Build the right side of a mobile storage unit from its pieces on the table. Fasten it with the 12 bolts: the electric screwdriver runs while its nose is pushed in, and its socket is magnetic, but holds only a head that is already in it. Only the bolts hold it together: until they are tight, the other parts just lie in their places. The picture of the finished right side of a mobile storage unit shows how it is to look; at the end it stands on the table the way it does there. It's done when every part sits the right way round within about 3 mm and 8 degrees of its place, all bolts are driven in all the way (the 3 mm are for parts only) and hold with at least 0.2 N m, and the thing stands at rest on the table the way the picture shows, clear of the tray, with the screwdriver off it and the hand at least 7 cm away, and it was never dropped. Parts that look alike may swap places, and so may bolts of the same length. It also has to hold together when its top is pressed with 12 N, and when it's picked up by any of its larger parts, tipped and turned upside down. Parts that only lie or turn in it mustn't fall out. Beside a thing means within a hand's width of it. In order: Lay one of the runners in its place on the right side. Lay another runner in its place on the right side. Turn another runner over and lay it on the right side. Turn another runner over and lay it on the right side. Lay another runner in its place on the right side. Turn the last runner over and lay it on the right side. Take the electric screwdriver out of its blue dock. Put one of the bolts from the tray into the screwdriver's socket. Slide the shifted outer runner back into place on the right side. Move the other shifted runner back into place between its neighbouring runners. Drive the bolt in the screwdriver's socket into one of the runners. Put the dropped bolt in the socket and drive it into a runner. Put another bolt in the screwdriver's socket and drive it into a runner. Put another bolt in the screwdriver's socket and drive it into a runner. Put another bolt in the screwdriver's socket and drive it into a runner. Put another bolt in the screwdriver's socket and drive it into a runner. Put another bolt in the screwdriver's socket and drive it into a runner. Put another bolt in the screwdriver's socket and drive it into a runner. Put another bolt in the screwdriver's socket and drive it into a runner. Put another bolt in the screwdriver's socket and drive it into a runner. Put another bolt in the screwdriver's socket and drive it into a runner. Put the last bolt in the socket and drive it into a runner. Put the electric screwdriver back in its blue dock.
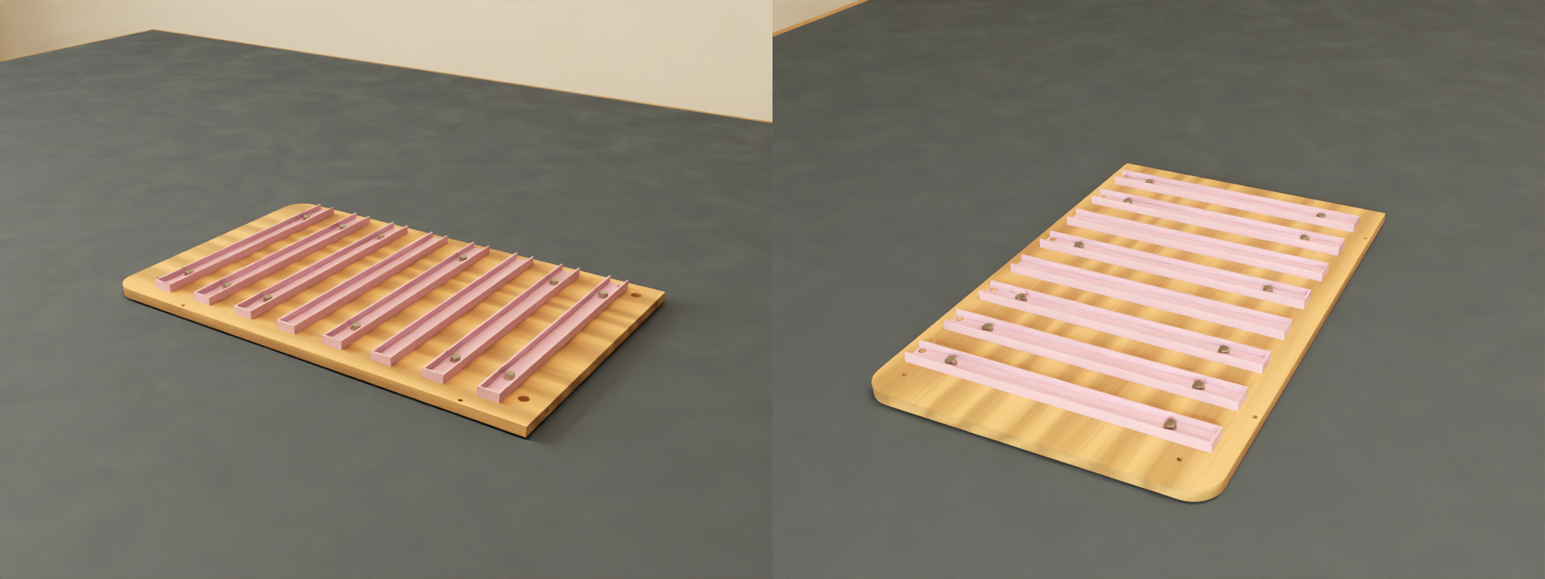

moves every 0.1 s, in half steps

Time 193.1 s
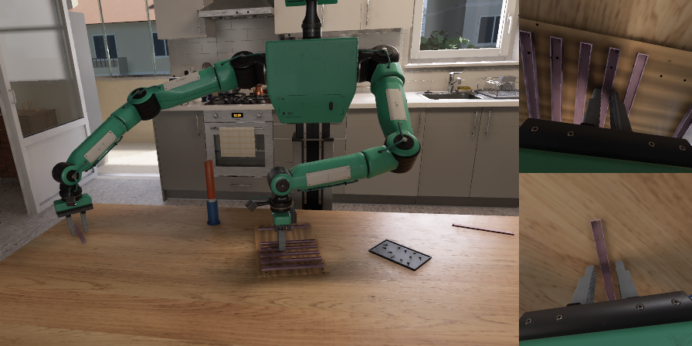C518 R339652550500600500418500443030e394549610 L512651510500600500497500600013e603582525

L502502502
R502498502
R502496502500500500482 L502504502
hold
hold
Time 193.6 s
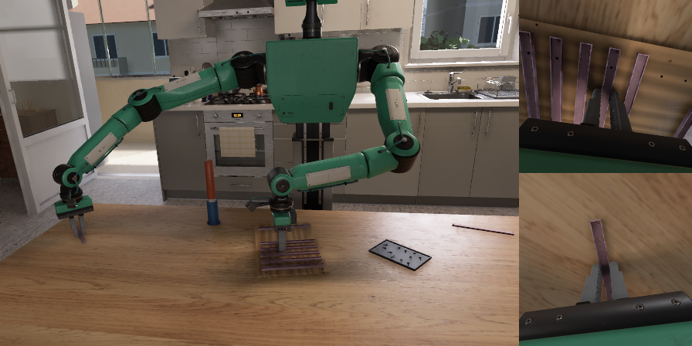C518 R339653550500600500418500443014e394550609 L512651510500600499497501600014e603582526

L502502502
hold
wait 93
Re503496485
Re502488479
Re502486475
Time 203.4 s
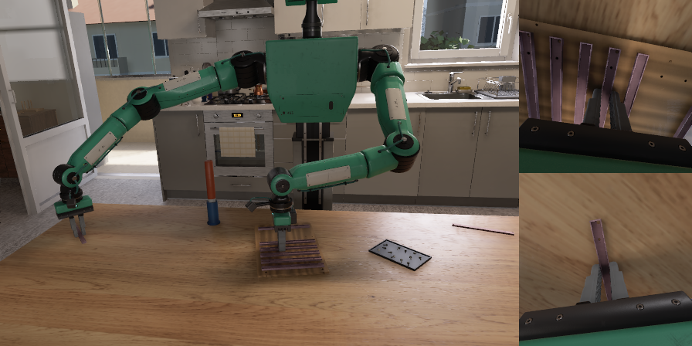C518 R339653550500600500418500443014e394548607 L512651510500600499497501600013e603581526

Re502486475
Re504486475
Re504488475
Re504490475
Re504490475
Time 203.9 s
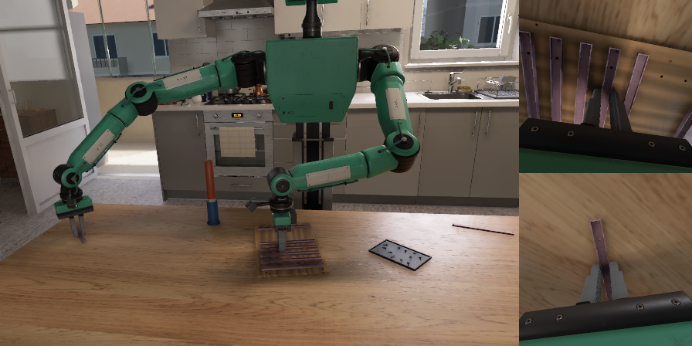C518 R339653549500600500418500443014e394543603 L512651510500600499497501600013e603581526

Re505490473
R504496501e507490470
Re507492470
Re507492470
Re509494470
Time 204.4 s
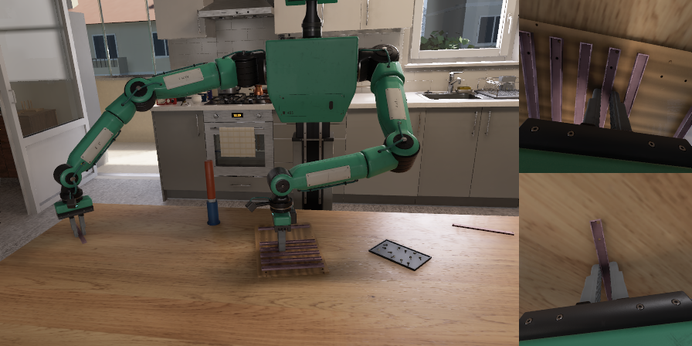C518 R339653549500600500418500443014e395539597 L512651510500600499497501600013e603581526

hold
Re507502483
hold
hold
hold
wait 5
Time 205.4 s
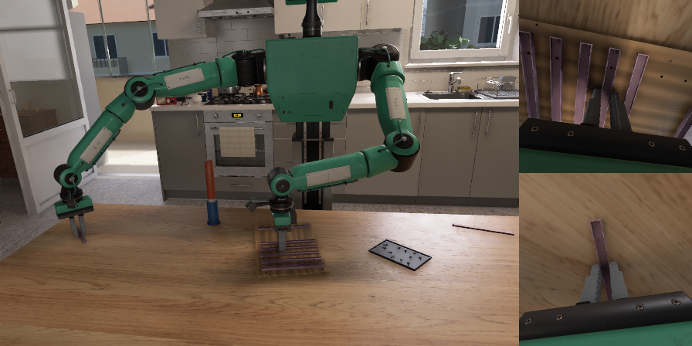C518 R339653549500600500418500443013e396537594 L512651510500600499497501600013e603581526

R502494502 L502502502500500500511
R502484502
R506470501
R521452494500502500500e486462527
R540442485500506500500e483454540 L502494502
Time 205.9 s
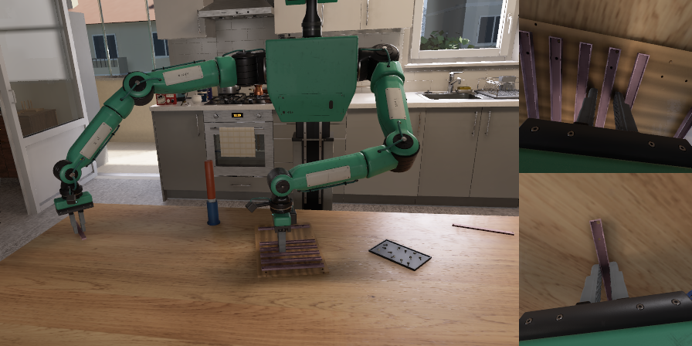C518 R339649549500600500418500443013e394532597 L512651510500600500497500600024e603581526

R568446472500514500500e485460541 L502480502
R591460462500524500500e489472532 L508462501500498500500e507488493
R600474458500532500500e495488519 L531446503500494500500
R604488457502536500500e498506511 L560446508500488500500
R604492455500538500500e500514498 L587458507500478500500
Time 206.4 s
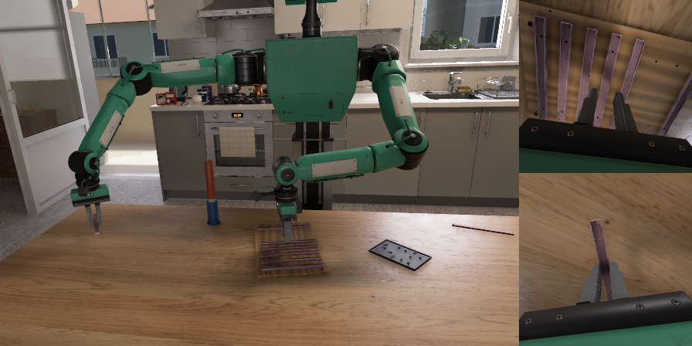C518 R362639539500600500407500462013e391525606 L518641510500600499492501600024e610579524

R604500455500540500500e503522491 L607482510500466500518
R604500453500544500500e505522481 L614490513500458500500e605502522
R604502453500546498500 L615496516502452500500
R604502455500546498500 L612498515502448500500
R606502455500548500500 L614500514502446500500
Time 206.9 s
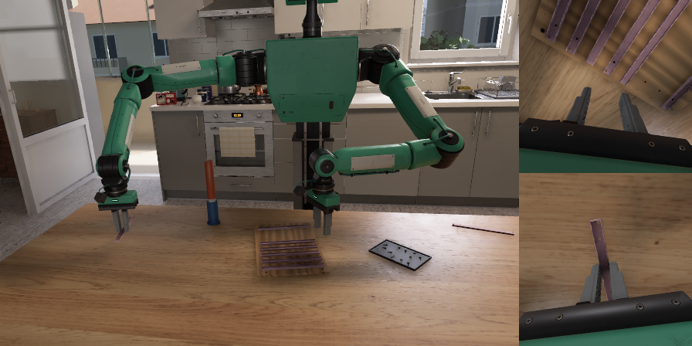C518 R389640527500600501400500501013e392528601 L546639513500600500455500589042e638580529

R606498455498550500500 L618496514500444500500
R606496457498550500500 L618498514500442498500
R604494455500550500500e523498437 L618500514500440498500
R602494454500550500500 L616500514500438500500
R604496457500550500500 L618498512500436500500
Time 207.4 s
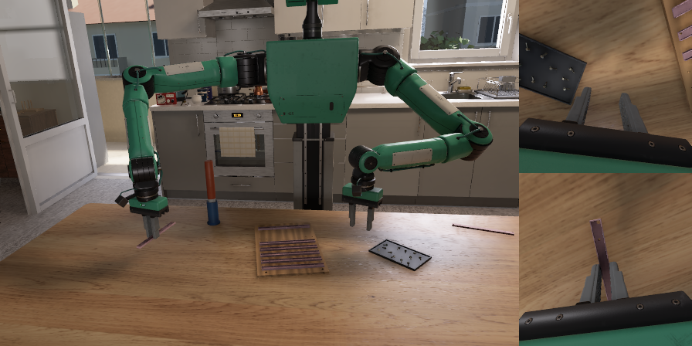C518 R416639514500600500410500544013e397528587 L577639516500600500416500554042e666579543

R607498463500550498500 L618494512500436500500
R608500469500550500500e537502433 L616496514502436500500
R610500477500550500500 L614498514502436500500
R613498486500548500500 L612498513500436500500
R614498500500546500500 L610498513500436500500e568434561
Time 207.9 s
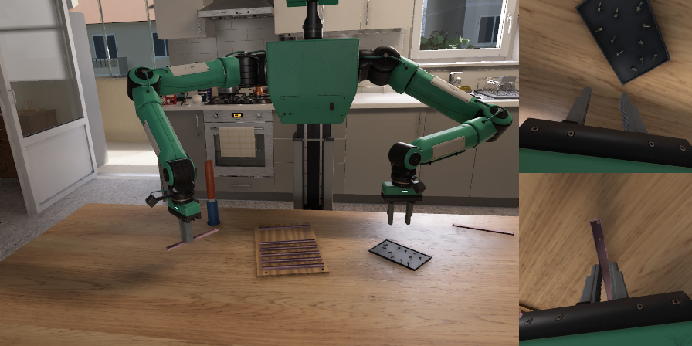C518 R445640507501600500438500579013e406529572 L607638519499600500400499497042e689568561

R610498511500546500500 L610498513500438500500
R607498520500544498500 L610498513500440498500
R605500530500542498500 L610498515500440498500
R606498536500540500500 L608496514500442500500
R606496538500538500500e539510459 L608496514500446500500
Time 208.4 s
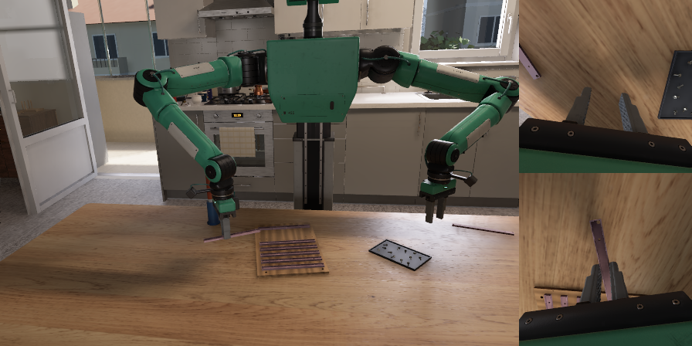C518 R473639512501600500473501596013e414531562 L636638523500600500417500445042e704547576

R606496538500534500500 L608496514500448500500
R604500539500528500500 L610496513500450500500
R605506543500522498500 L612496513500454500500
R603510543500512498500e547550467 L610496515500460500500
R596516538 L608500516500468500500
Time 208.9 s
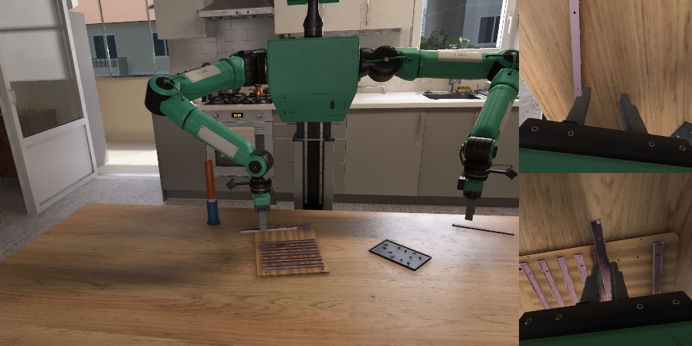C518 R501640522501600499495501600013e426538551 L665637526499600500448499415042e710526586

R573530532 L602504515500482500500
R547536524500500500500e533552490 L592506512
R521534515e513554506 L565510509
R503524506 L538510506
R496512503 L515506503
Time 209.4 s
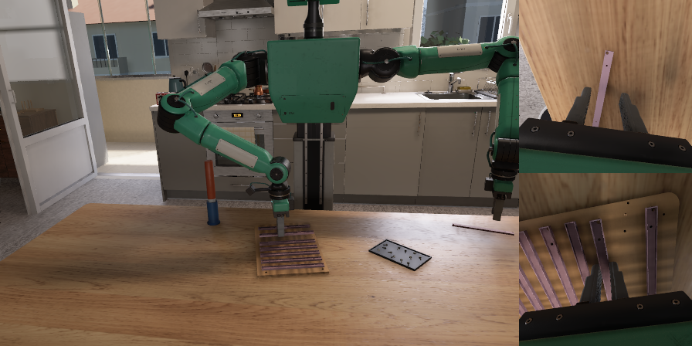C518 R512648527501600500496500600013e432550549 L686640528499600500455499411042e710517588

L505500503
R498500502
hold
hold
hold
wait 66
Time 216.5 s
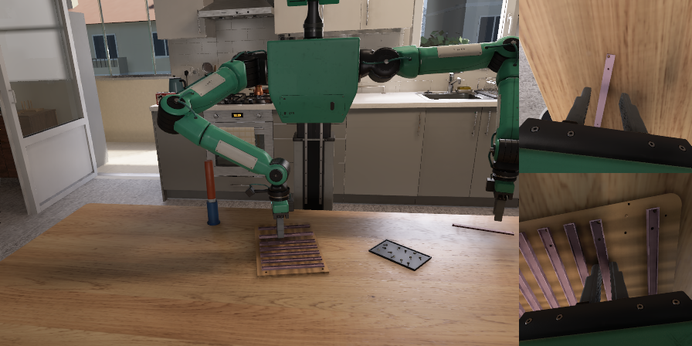C518 R512649527501600500496500600013e432550550 L687640528499600500454499411042e710517588

L498498502500500498488
R498500502500502500500 L504504499
R498502502500502502500 L510512496
R500504502500502502500 L519524493502500500500
R500504502 L525536490
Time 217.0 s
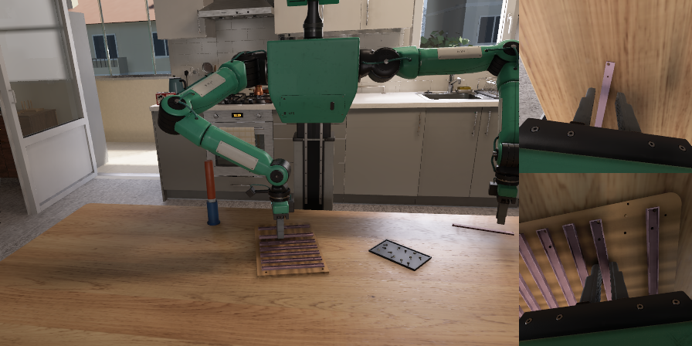C518 R512650527500600500497500600013e433550549 L690644527500600501454501411030e710520587

R498504502 L521540490
R498504502 L511534496
R498504502 L504524499
R498504502 L500518500
L498512500
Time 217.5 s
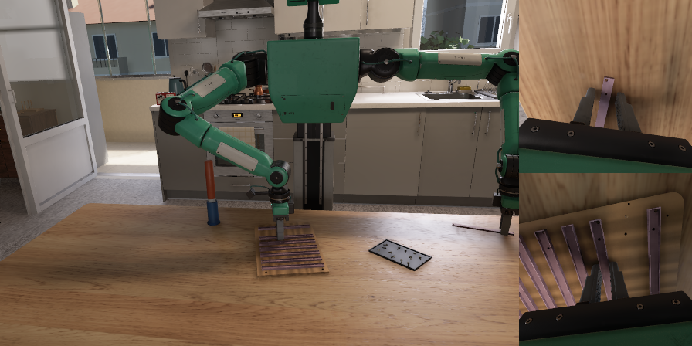C518 R512651527500600500497500600014e433551549 L692653525500600501454501411030e710528586

L498504502
hold
hold
L498496502500500498481
hold
L500498500500500500500
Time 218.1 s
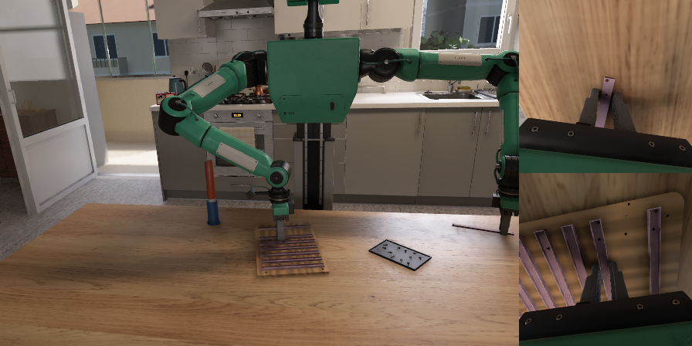C518 R512651527500600500497500600014e433551549 L692653525501600501454501411013e710529585

hold
hold
L498498502
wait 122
R501502504500500500511 L498494502
L498484500
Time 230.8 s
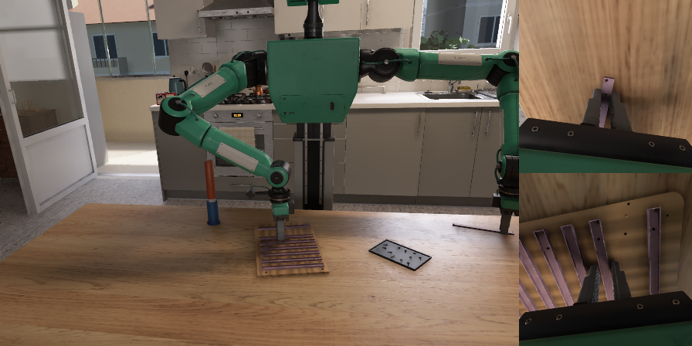C518 R512651527500600500497500600025e433551549 L692652525500600501454501411014e710529586

L498470500
R498498500 L498446502
R498494500 L498422502500504500500
R498480502 L497402496500510500500
R498462502500498500518 L495390493500514500500
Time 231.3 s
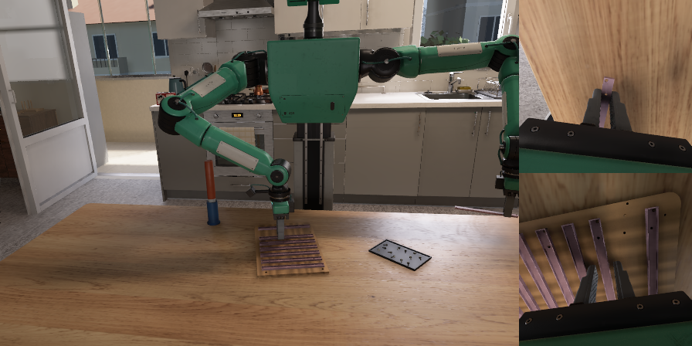C518 R512648527500600500497500600025e433551549 L692634524501600501450501413014e710516588

R498438502500486500500 L495386493500518500500
R497416505499470496500 L492386491500520500500e495438529
R496404503495458485500 L490386492500522502500
R498400502491450469500 L486384490500522502500
R498406502486448456500e422452563 L474386492500522500500
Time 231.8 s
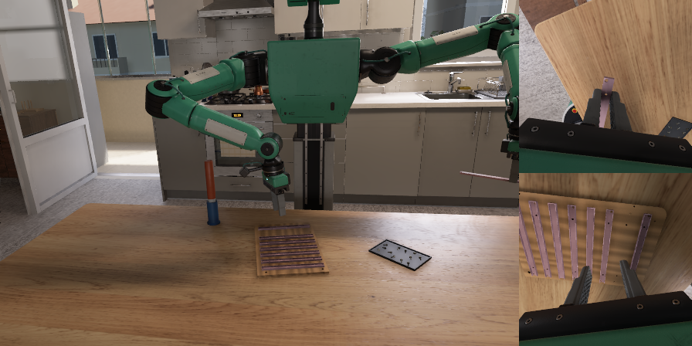C518 R512626528515599497465508593043e423539554 L689605522500600500435501424014e708499596

R498412500481450449500 L458394491500524500500
R498418498476452445500 L437408491500526500500
R498422500472454444500 L419426490500526500500e506514497
R498426500468458443500 L403448491500524500500
R500428500464464443500 L395466490500524502500
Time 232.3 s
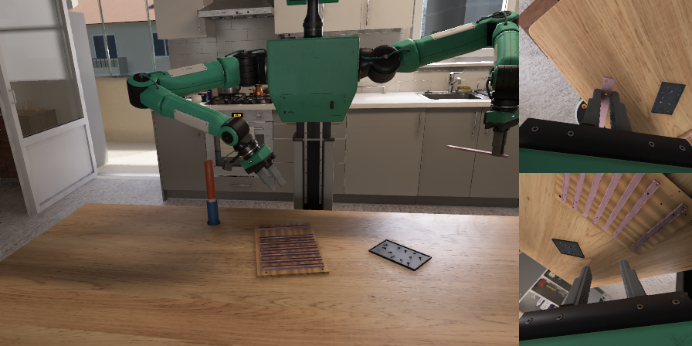C518 R512605527562578491445552566043e403534577 L670585519501600500419501441014e708496598

R502432500462468444500 L393480490502524502500
R502432498460472444500 L392484488500524500500
R503430495455476443500 L390488489500526500500
R503424495451478442500 L387490491500526500500
R509418494449484442500 L385492492501526504500
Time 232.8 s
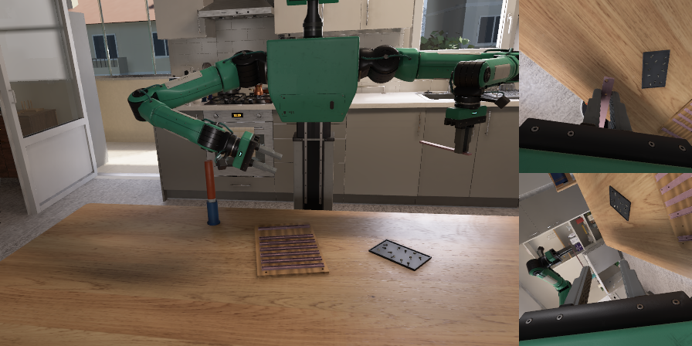C518 R512588526591539487466589530043e397548597 L644581516501600500409501459014e709527582

R519416495452488444500 L383494492500526510500
R539430491461494454500 L377496491501526526500
R557450488474498466500 L373496492503526542500
R557472492488500480500 L373494494504526556500
R544488496496500490500 L373492494501524565500
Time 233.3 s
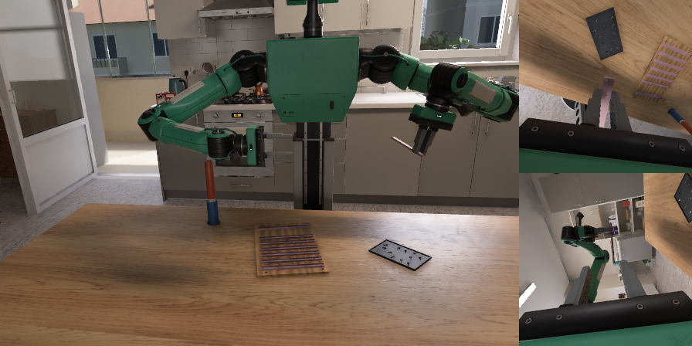C518 R523573523599501486499600500043e404566598 L609580513468595505406469483014e697556565

R523498502 L371490496498522571500
L369488495497520574500
L371488494495518576500
L373486494495514578500
L377484495493510578500
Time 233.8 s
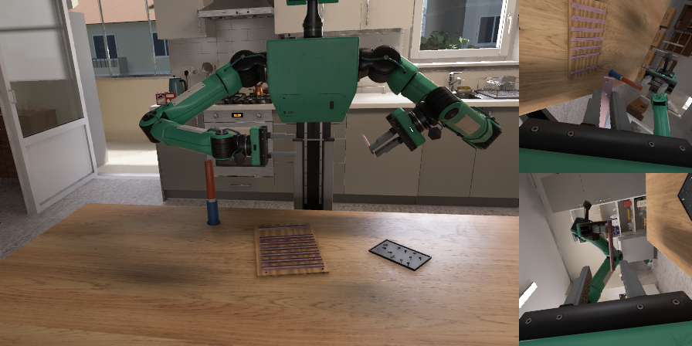C518 R525573523599500486500600500043e405568597 L575577511418556512444417498014e684578565

R500498502 L379482495493506574500
R500498502 L380482499496504570500
L384484500501502561500e380602521
L393490503502498548500
L405494504502498534500
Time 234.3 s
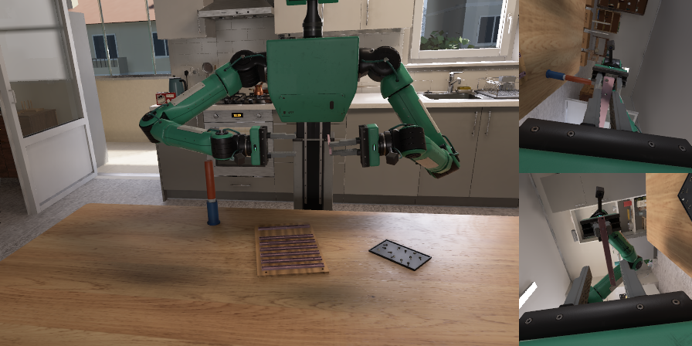C518 R525573523599500486500600500043e405568597 L545573511401506514494400501014e656604569

L430498506501498520500
L456498506
L480500503
hold
hold
L502498502
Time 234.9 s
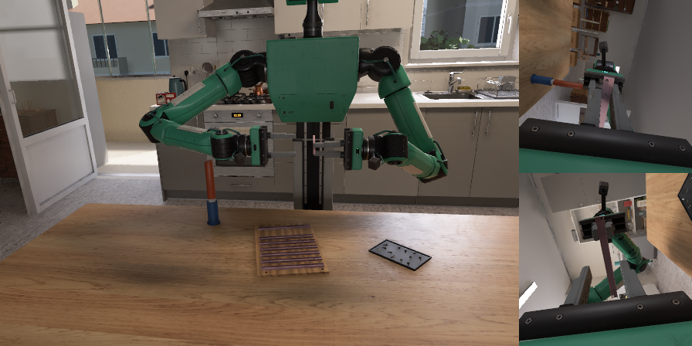C518 R525573523599500486500600500043e405568597 L537573512401500514500400500014e647608569

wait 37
R504498501500500500488
R518500499
R536500496500500498500
R552500493
R560498494
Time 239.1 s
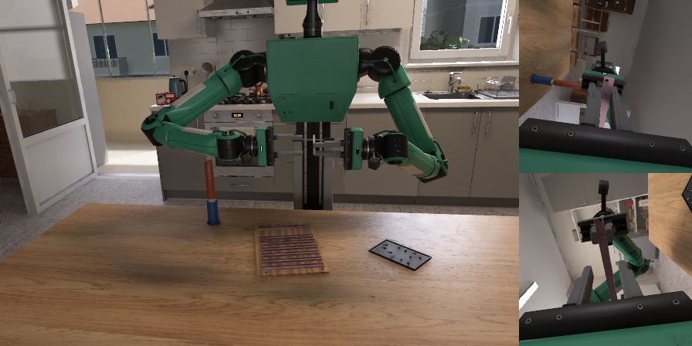C518 R531573522599499486501600500030e408571592 L537573512401500514500400500014e647608569

R550498495
R532498498
R514500500
R504498501
hold
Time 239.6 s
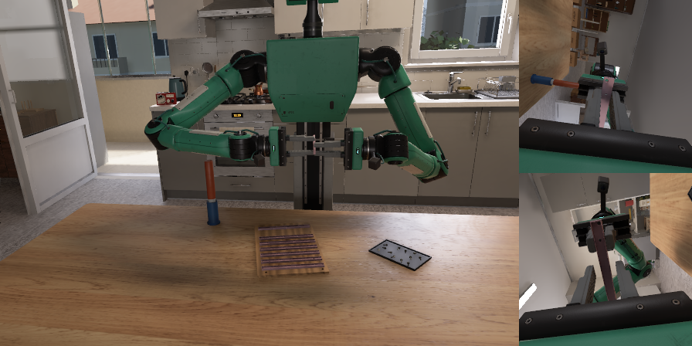C518 R539573521599499486501600500031e412572587 L537573512401500514500400500014e647608569

R500498502500500500481
hold
hold
hold
hold
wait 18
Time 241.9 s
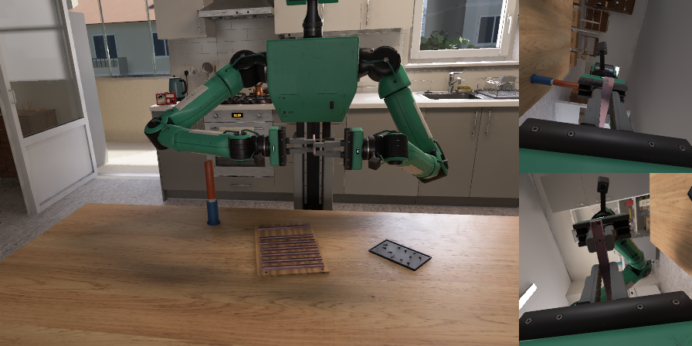C518 R539573521599499486501600500014e412572587 L537573511401500514500400500014e647608569

L500498502500500500517
hold
hold
hold
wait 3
R492500503 L513500502
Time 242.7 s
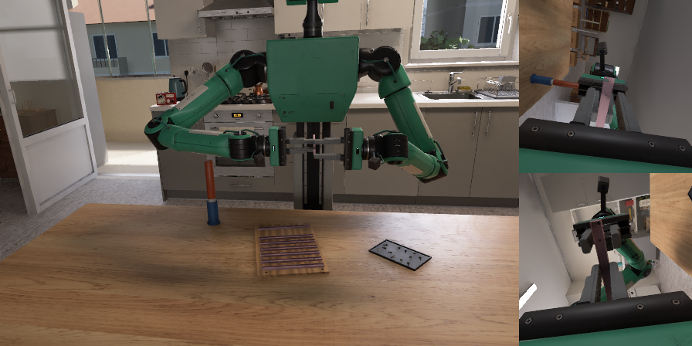C518 R539573521599499486501600500014e412572587 L537573511401500514500400500031e647608569

R479502506 L528502499500500498500
R468518512510500510500 L551510499498500486500
R460540517523500528500 L571524502494500468500
R462558517536504542500e458400481 L584538502493500450500e592438478
R468570516544508551500e470402471 L586548503491502437500
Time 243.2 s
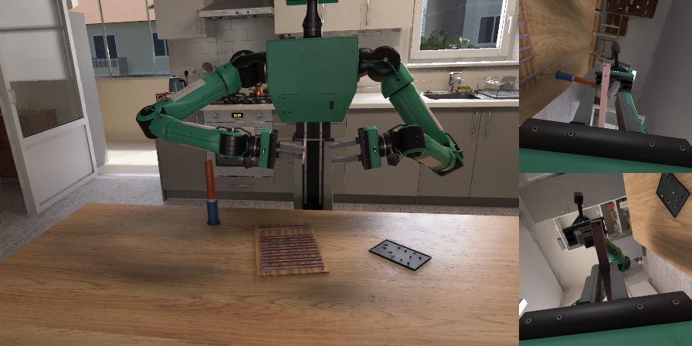C518 R531581524597518486484598515014e404559588 L551578511403521513479402503031e662600568

R476572514546512555500e487412460 L580550504490502433500
R478566512544516555500 L570548506490500433500
R480562514542518554500 L565546509491500435500
R478562514540522554500e526408428 L566546509490500433500
R476564514538526556500 L570548506490500431500
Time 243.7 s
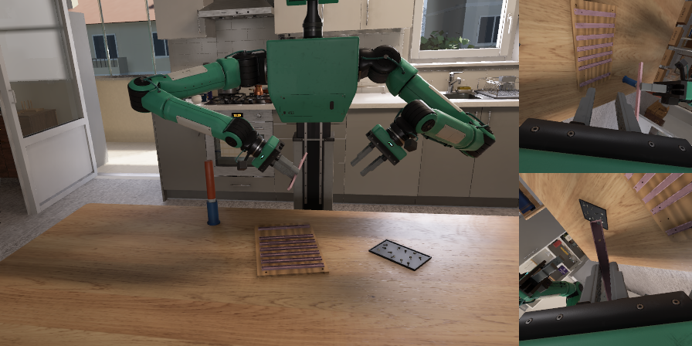C518 R525599527575565490449567554014e405535574 L570591512433574509427432510031e677581559

R474566515537534561500 L576552505491500426500
R473568517535540563500 L580556506491500424500
R475568519531544564500 L586556505489500427500
R475570519527546562500 L590556506491500435500
R473574521521552559500 L594554506494502454500e531462505
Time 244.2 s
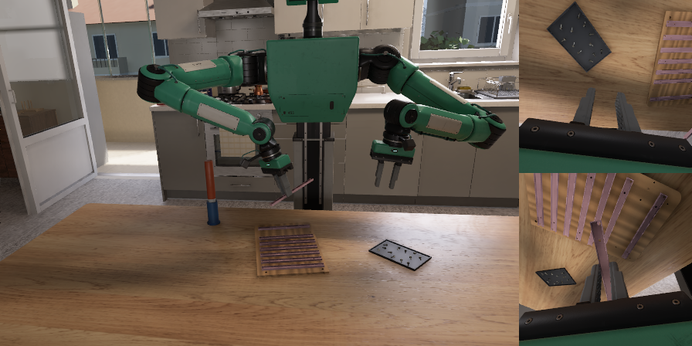C518 R518617530527596496452517586014e421527554 L591606513491600501401491513031e678573551

R472578523516556554500 L596550505498502478500
R476588525512558534500 L597540507499500492500
R484598525506556513500e506610513 L589530511
R485594521503540504500e485628541 L566514509
R486578515500520500500e486612545 L542502507
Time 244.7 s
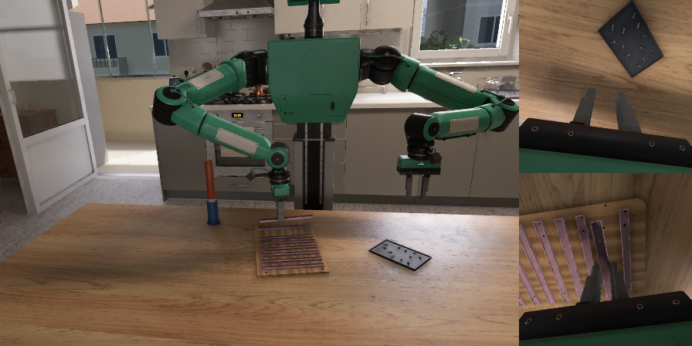C518 R513640535501600500494500600014e429546551 L615616514501600500401501514031e694561563

R493554505 L523496502
R498536502
R502516500
L498500502
hold
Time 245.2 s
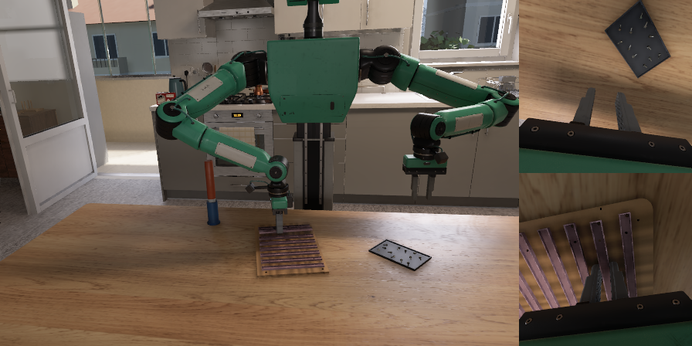C518 R512649536501600500496500600014e429556554 L618616514501600499401501514031e696558565

hold
hold
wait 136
R496498501 B499501500
R494498499 B498502500
R491498497 B497504500
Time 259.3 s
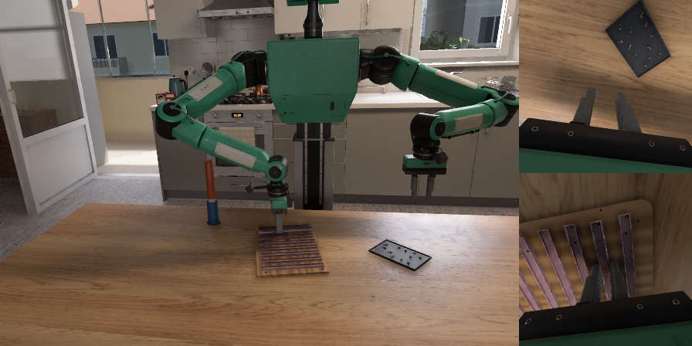C518 R512649536501600500496500600014e429555555 L618616515501600500401501514031e696559565

R487498496 B496505500
R484498493 B494507500
R480498491 B493508500
R478498490 B492510500
R476498488 B492511500
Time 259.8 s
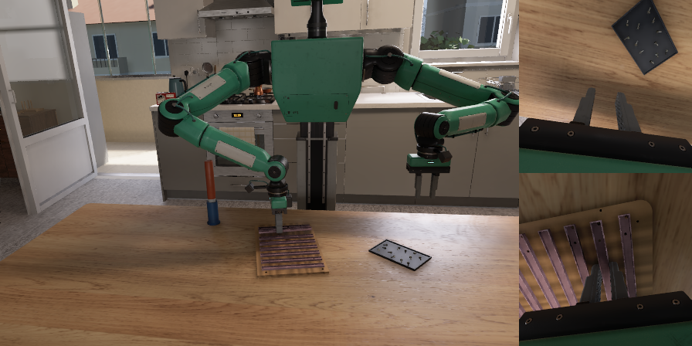C518 R512649536501600500497500600014e430554559 L622616517501600499401501514031e700559567

R476500488 B491511500
R473500486 B490512500
R469498487 B489513500
R469498487 B489513500
R471498485 B490512500
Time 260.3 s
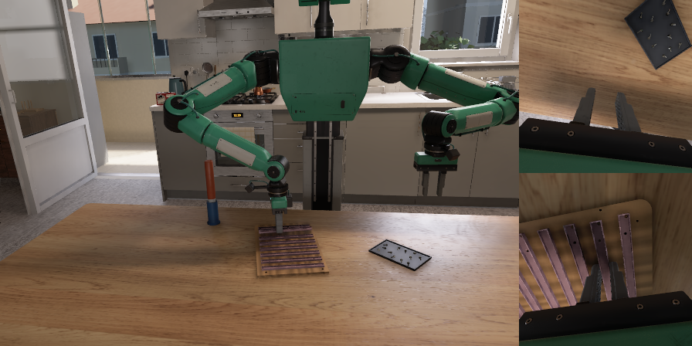C518 R512649536501600500496500600014e434552566 L629616521501600499401501514031e707559571

R471498485 B490512500
R471498485 B490512500
R473500486 B490512500
R476498488 B491511500
R478498492 B492510500
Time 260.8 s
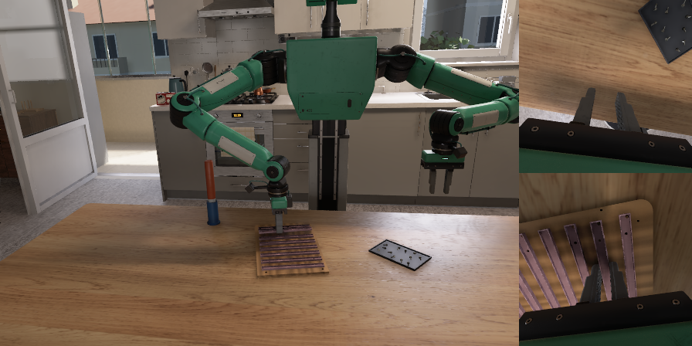C518 R512649536501600500496500600014e437550573 L636616525501600499401501514031e714559575

R480500491 B493509500
R483500493 B494508500
R485498495 B495506500
R489498496e500492498 B496504500
R491500497 B498503500
